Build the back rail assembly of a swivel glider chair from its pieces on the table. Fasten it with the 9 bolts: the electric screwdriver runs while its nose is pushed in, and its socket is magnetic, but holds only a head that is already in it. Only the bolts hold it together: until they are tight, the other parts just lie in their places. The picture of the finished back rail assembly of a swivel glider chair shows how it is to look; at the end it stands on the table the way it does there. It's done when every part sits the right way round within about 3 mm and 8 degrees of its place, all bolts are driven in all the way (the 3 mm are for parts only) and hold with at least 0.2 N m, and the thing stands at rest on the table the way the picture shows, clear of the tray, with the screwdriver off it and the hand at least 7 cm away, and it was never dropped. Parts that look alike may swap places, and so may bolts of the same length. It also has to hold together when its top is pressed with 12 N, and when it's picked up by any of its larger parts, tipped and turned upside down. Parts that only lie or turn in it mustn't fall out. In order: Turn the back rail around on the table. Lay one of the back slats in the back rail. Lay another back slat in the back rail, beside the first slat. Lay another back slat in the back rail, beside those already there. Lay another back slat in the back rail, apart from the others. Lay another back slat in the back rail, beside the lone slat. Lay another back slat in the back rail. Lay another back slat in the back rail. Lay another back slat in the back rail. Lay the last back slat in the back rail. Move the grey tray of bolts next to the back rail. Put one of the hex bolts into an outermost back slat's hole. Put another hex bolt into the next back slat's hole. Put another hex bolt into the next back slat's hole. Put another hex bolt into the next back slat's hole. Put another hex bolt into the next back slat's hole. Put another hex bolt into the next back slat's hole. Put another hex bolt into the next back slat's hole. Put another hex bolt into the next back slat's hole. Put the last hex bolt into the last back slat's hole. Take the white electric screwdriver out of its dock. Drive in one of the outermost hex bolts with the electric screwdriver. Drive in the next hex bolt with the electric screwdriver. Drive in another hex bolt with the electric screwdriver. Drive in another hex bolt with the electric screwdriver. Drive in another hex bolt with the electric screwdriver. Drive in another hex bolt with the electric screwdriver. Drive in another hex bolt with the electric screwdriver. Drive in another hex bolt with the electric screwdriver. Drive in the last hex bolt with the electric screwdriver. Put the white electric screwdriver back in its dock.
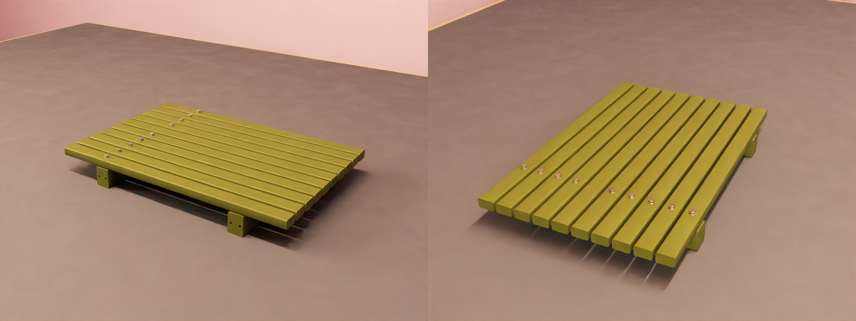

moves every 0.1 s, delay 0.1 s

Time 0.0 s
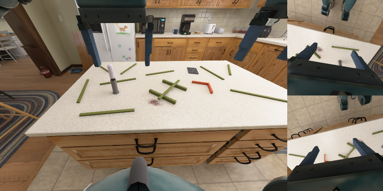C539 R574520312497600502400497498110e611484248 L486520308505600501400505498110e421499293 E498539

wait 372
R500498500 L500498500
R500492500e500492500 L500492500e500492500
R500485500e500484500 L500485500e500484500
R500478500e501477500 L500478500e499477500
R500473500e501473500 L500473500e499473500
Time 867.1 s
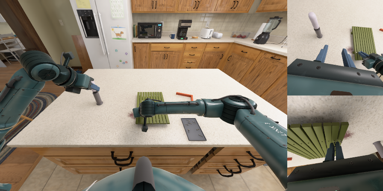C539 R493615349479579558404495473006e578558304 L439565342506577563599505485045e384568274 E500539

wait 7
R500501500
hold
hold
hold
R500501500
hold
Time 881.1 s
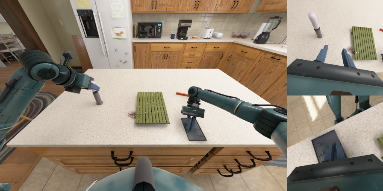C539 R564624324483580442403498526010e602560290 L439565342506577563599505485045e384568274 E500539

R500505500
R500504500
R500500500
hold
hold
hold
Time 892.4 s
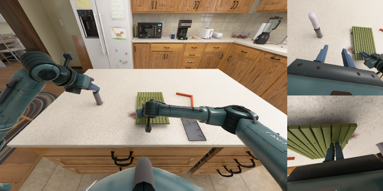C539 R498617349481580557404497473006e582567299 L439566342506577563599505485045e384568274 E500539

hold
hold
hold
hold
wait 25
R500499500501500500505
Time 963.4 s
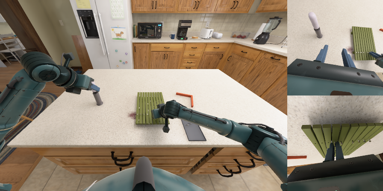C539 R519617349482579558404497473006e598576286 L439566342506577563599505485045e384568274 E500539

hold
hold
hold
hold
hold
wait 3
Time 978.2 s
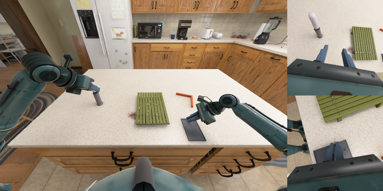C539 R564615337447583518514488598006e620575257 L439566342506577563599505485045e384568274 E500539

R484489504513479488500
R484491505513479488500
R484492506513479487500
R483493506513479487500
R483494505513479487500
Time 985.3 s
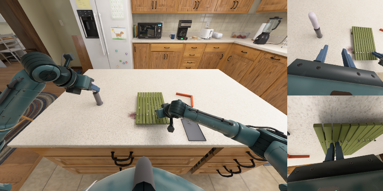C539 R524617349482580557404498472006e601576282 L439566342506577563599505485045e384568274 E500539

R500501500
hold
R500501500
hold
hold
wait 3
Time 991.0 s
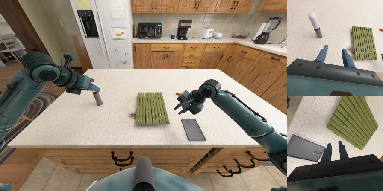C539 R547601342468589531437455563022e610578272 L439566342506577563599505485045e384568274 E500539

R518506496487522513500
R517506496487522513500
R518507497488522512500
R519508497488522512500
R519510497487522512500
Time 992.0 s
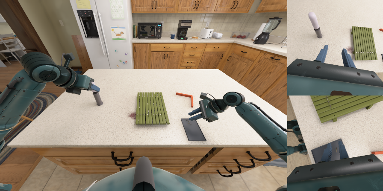C539 R568612339449582526526486596022e618581255 L439566342506577563599505485045e384568274 E500539

R511517500494512507500
R508516499496508504500
R504513500498504502500
R501510500
R499506500
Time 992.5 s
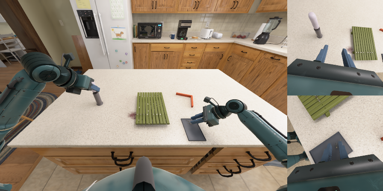C539 R573620339446580527543498590022e618583250 L439566342506577563599505485045e384568274 E500539

hold
hold
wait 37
R500500500499500500497
R500501500
R500503500500501500493
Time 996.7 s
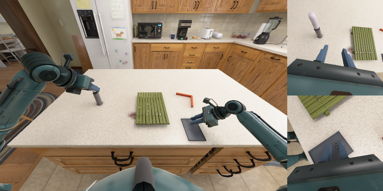C539 R573621339446580527542498591022e617583250 L439566342506577563599505485045e384568274 E500539

R500505500
R500505500500502500500
R500506500500502500500
R500506500500502500500
R501505500
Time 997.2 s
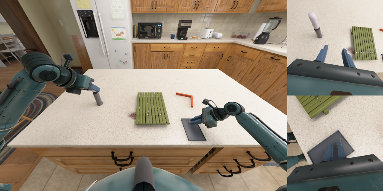C539 R573623339447580528544498590015e617584249 L439566342506577563599505485045e384568274 E500539

R501505500500501500503
R500505500
R500505500500500500497
R500505500
R500505500
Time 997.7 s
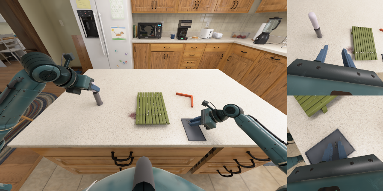C539 R573626339447580529546498589017e616585249 L439566342506577563599505485045e384568274 E500539

R500504500
R500500500
hold
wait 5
R500500500500500500495
hold
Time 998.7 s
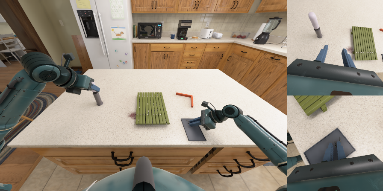C539 R573627339447580529546498589014e616586249 L439566342506577563599505485045e384568274 E500539

R500500500500500500497
R500500500500500500497
hold
hold
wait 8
R500496500
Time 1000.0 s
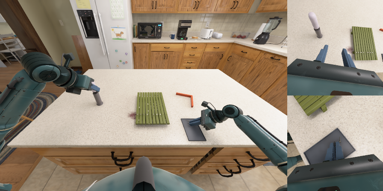C539 R573627339447580529546498589006e616586249 L439566342506577563599505485045e384568274 E500539

R500491500
R500484500501499499500
R500479500501498498500
R496477501503494496500
R492478502506489494500
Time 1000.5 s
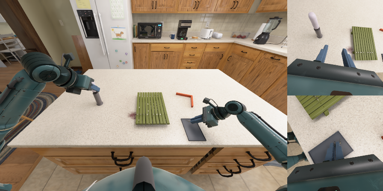C539 R573619339448581529544496590006e618583249 L439566342506577563599505485045e384568274 E500539

R488483503508484490500
R486486503510480488500
R483489503511479487500
R482490504512478486500
R483490504512477486500
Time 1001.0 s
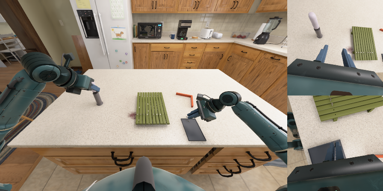C539 R565611341456586527509474596006e617581256 L439566342506577563599505485045e384568274 E500539

R484490504512477486500
R484492504512478486500
R483494505512478486500
R483495505512478486500
R484496505512478486500
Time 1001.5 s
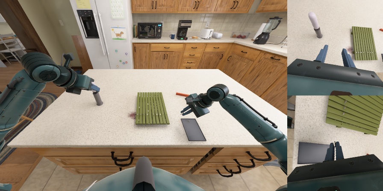C539 R555606343468589531461458582006e614579265 L439566342506577563599505485045e384568274 E500539

R484496505512477486500
R484496505512477486500
R483496505513478486500
R482497505513478486500
R482498505512477486500
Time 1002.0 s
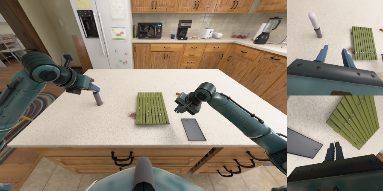C539 R545604345477589540422459547006e610578272 L439566342506577563599505485045e384568274 E500539

R482499505512478486500
R482501505512478486500
R482502505512478486500
R483502505512478486500
R483503504511479486500
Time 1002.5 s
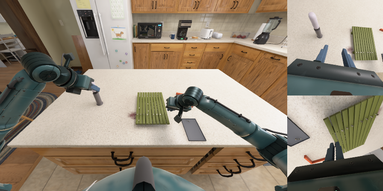C539 R535604347481584551403477502006e606577278 L439566342506577563599505485045e384568274 E500539

R485507504510482489500
R488511504508486492500
R493515502505491495500
R497516501502495497500
R500514501
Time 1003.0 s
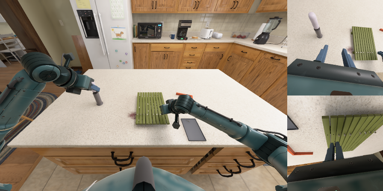C539 R529610349481580557404496474006e603578279 L439566342506577563599505485045e384568274 E500539

R500511500e501500499
hold
R500501500
hold
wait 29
R501501500501500499500
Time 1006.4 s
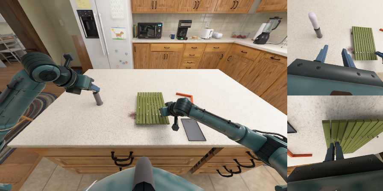C539 R529614349481580557404496473006e604579278 L439566342506577563599505485045e384568274 E500539

R501502501501500498500
R501503500500499498500
R500502500
R500502500
R500503500
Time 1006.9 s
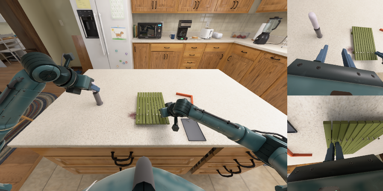C539 R529615349482580557404498472006e603579278 L439566342506577563599505485045e384568274 E500539

R500504500
R500504500
R500503500
R500502500
hold
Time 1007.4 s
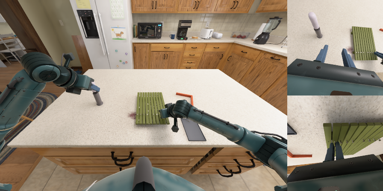C539 R529616349482580557404498472006e603580278 L439566342506577563599505485045e384568274 E500539

hold
R500501500
hold
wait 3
R500501501
hold
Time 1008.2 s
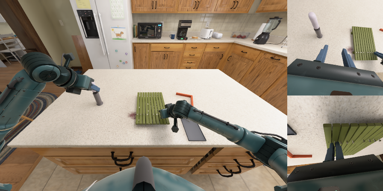C539 R529617349482580557404498472006e603580278 L439566342506577563599505485045e384568274 E500539

hold
hold
hold
hold
Re485529486
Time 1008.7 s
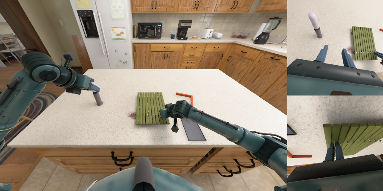C539 R529617349482580557404498472006e603580278 L439566342506577563599505485045e384568274 E500539

hold
hold
hold
hold
hold
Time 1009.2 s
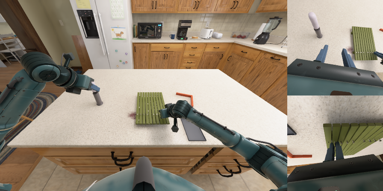C539 R529617349482580557404498472006e599587274 L439566342506577563599505485045e384568274 E500539

R500500499
hold
hold
R500499500500500500504
hold
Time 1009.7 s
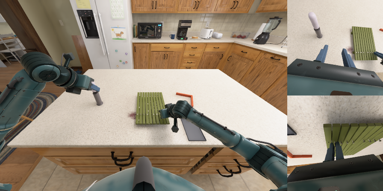C539 R529617349482580557404498472006e600587274 L439566342506577563599505485045e384568274 E500539

hold
R500498500
R500495499
R500492498
R500488497
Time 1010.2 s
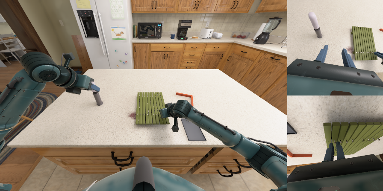C539 R529615348482580557404498472010e600587275 L439566342506577563599505485045e384568274 E500539

R501482497
R502477497500501500500
R505476496499503502500
R507477496497506504506
R509483496494510508500
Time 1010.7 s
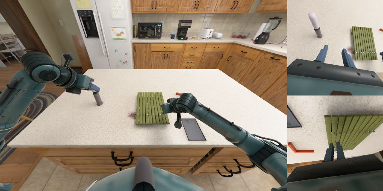C539 R531604347482580557403496475010e601584276 L439566342506577563599505485045e384568274 E500539

R510489497492514512508
R513495497490518514500
R514498497489520516500
R514500498489521516500
R514500499489522516500
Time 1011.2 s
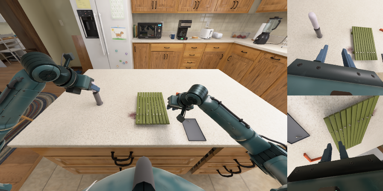C539 R537600346478584550405471508022e602584275 L439566342506577563599505485045e384568274 E500539

R514501498489522516500
R515502498489522516500
R515502498489522515500e504503491
R514502498489522515500
R514503498489522514500
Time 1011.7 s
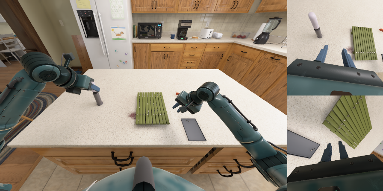C539 R546600345472586542429451551022e603587270 L439566342506577563599505485045e384568274 E500539

R514504499489522514500
R515505499489522514500
R516506499489523514500
R515507499489523514500
R515508499489523514500
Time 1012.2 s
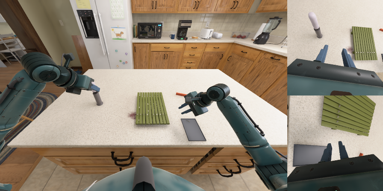C539 R555603345465586538476453585022e603592264 L439566342506577563599505485045e384568274 E500539

R515508499489523514500
R515508499489523513500
R514508499489522513500
R513510499489522514500
R514511499489523514500
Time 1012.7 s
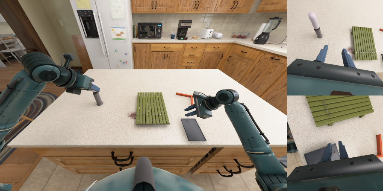C539 R563608344459584537520469593022e602595259 L439566342506577563599505485045e384568274 E500539

R515512499489523513500
R514513500490521512500
R512515500492518510500
R509517500494513507500
R505517500496508505500
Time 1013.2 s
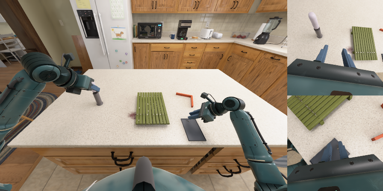C539 R571615344455580538558494581022e598600253 L439566342506577563599505485045e384568274 E500539

R502514500498504502500
R501510500
hold
R500502500
hold
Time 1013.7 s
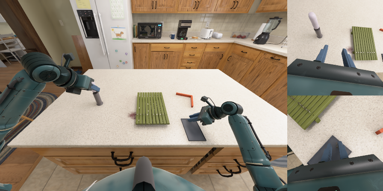C539 R572621344454580539563498578022e597602251 L439566342506577563599505485045e384568274 E500539

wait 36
R500500500500500500497
R500502500500501500507
R500503500500501500505
R500505501
R501506501
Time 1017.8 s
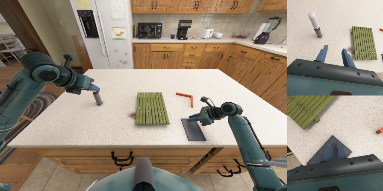C539 R572622344455580539563498577016e596602251 L439566342506577563599505485045e384568274 E500539

R501506501501501501500
R501505500
R501505500
R501505500500500500503
R500505500
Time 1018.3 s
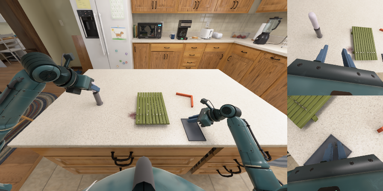C539 R573625344454579540564498577019e596603249 L439566342506577563599505485045e384568274 E500539

R500505500500500500495
R500504500
R500504500
R500503500
R500503500
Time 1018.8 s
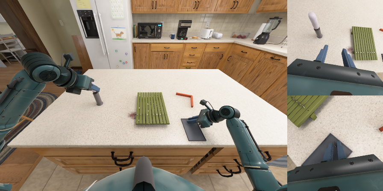C539 R573627344454579540564498577014e595603249 L439566342506577563599505485045e384568274 E500539

R500500500
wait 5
R500500500500500500495
hold
R500500500500500500497
hold
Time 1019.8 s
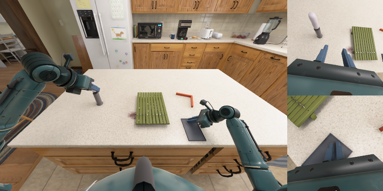C539 R573627344454579540564498577008e595603249 L439566342506577563599505485045e384568274 E500539

hold
hold
R500500500500500500497
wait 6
R500499500
R500496500
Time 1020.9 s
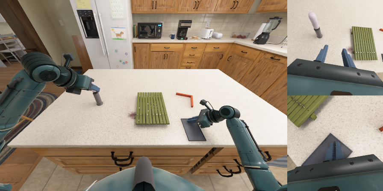C539 R573627344454579540564498577006e595603249 L439566342506577563599505485045e384568274 E500539

R500491501500500499500
R500484501500499499500
R499479500501497498500
R497476500503493495500
R494478500505489493500
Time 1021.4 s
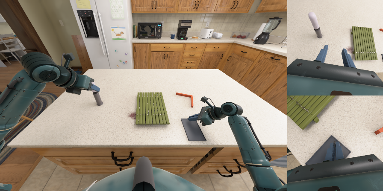C539 R573620344455580540563496578006e597602251 L439566342506577563599505485045e384568274 E500539

R491482501507484490500
R489488501509480487500
R487490501510478485500
R487491501510477485500
R486490502510477486500
